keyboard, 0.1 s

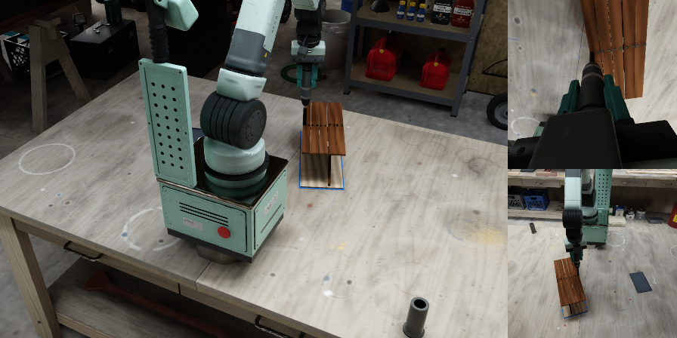R 150 730 1464, 0 100 -1, 100 0 -8, 31. Camera 1003, -1 58 81, 100 1 0

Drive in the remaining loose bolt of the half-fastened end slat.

> x31
